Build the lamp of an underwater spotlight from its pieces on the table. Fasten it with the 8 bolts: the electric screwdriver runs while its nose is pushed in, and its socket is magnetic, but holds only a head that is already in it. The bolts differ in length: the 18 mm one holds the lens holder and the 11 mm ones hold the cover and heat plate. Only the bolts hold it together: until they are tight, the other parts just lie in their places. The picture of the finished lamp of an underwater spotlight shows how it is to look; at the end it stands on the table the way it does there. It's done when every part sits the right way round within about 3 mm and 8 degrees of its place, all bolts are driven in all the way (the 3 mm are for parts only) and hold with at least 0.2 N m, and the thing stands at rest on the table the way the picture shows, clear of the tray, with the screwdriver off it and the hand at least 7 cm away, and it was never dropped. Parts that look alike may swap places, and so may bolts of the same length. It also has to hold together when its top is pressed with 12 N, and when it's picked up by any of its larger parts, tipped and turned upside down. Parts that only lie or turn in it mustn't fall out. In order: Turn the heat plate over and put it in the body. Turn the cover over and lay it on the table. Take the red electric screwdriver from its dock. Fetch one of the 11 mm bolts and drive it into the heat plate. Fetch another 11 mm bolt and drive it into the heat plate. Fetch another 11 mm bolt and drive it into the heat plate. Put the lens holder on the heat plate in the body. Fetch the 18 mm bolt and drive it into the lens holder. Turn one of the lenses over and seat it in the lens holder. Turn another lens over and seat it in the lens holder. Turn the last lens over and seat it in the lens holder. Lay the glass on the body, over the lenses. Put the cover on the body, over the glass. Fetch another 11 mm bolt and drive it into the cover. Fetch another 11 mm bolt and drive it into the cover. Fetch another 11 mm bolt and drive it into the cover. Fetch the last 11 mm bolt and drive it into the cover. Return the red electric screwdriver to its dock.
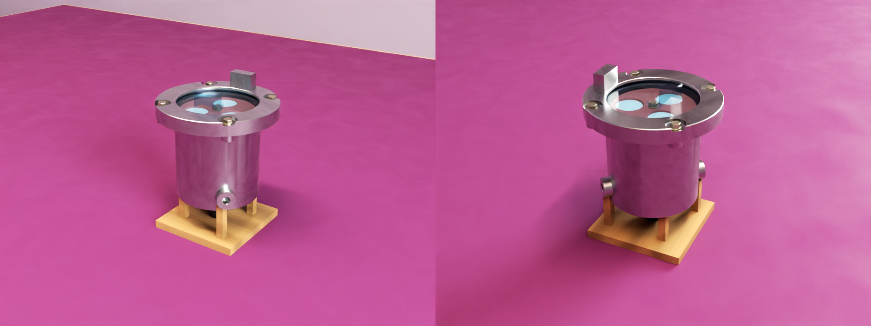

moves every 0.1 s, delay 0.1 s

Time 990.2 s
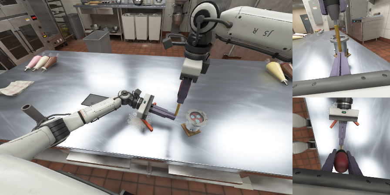C544 R533579332499600502535498594036e585518278 L534612333592520467466499406002e417588302 E518545

R500500500500482500500 L500499500500500499500
hold
hold
hold
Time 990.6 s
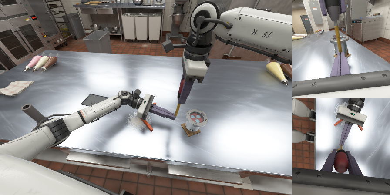C544 R534579332499600502515498599036e585519279 L534612333592519467466499406001e417588302 E518545

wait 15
R500498500
R500497499
hold
hold
R500498500499500500500
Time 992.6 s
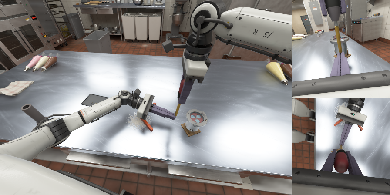C544 R534579332499600503516498599036e585519278 L534612333592519466466499406001e417588302 E518545

hold
hold
hold
hold
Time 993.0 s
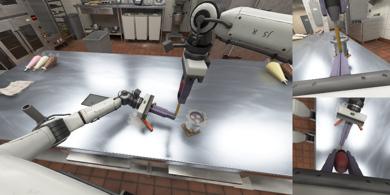C544 R534579332499600502516498599036e585519279 L534612333592519466466499406001e417588302 E518545

hold
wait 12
L500501500500500501540
L500501500500500501540
L500501500500500500540
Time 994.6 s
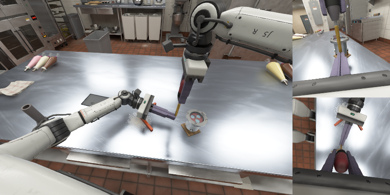C544 R534579332499600502516498599036e585519278 L534612333592519466466499406001e417588302 E518545

L500501500500500500540
L500499500500500500540
L500499500500500500540
L500499500500500500540
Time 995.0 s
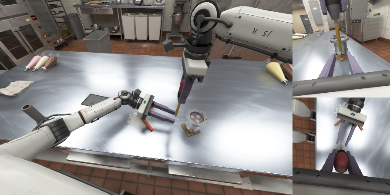C544 R534579332499600502516499599036e585519279 L533612333592519466466498406041e417588302 E518545

R500499500 L500499499500500500540
L500500500500500500530
hold
hold
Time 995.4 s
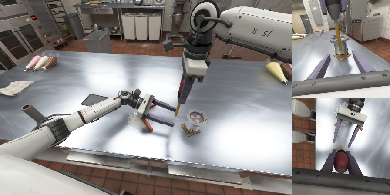C544 R534579332499600502516499599036e585519279 L533612333592519466466498406081e417588302 E518545

hold
hold
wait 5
R500495500
R500488500
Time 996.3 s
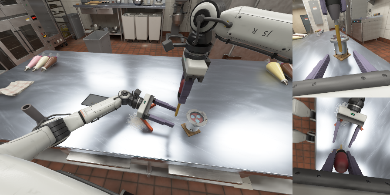C544 R534579332499600502516499599036e585519279 L534612333592519466466498406086e417588302 E518545

R500480499
R501474499
R507476499 L504500498
R517486497 L511500496500500499500
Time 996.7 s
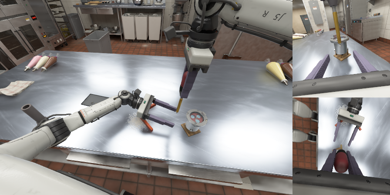C544 R534570331499600502515499599036e584515278 L534612333592519466466498406086e417588302 E518545

R525496496 L519501493
R526500496 L525501492500500499500
R519502497 L528500492
R509504498 L527499491500500499500
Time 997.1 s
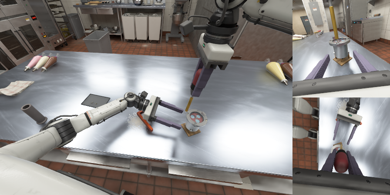C544 R544568330499600502516498599036e590515274 L543613330592518466466499406086e422590302 E518545

R502503499 L526500491
L526502491
R500499500 L524503492
L520502494500500499500
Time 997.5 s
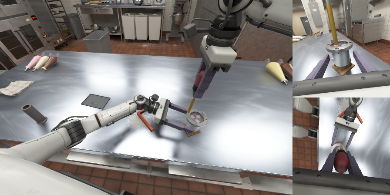C544 R545569329499600502516499599036e592515274 L555613326592517466466499406086e431591302 E518545

L513501497
hold
hold
L500500499500500500460
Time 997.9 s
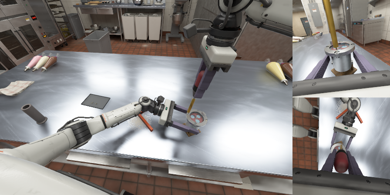C544 R546569329499600502516499599036e592515274 L559614325593516466466499406086e435592302 E518545

L500500499500500500460
L500500499500500500460
hold
L500500500500500500460
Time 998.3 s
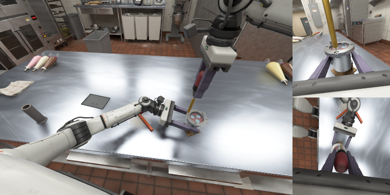C544 R546569329499600502516499599036e592515274 L559614325593516466466499406066e435592302 E518545

L499500500500500500490
L500500500500500500490
L500500500500500500490
hold
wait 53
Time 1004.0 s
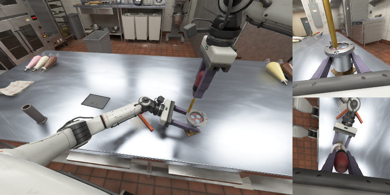C544 R546569329499600502516499599036e592515274 L559614325593516466466499406066e435592302 E518545

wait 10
R500500500
R501501500
R501502500
R501502500
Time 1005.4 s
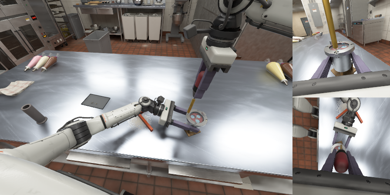C544 R546570330499600502516498599036e592516274 L559614325593516466466499406066e435592302 E518545

R501502500
R500501500
hold
R500500500
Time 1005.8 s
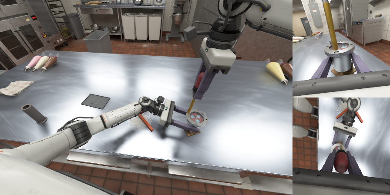C544 R546571330499600502516499599036e593516273 L559614325593516466466499406066e435592302 E518545

hold
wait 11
R500501500
R500504500
R500506500
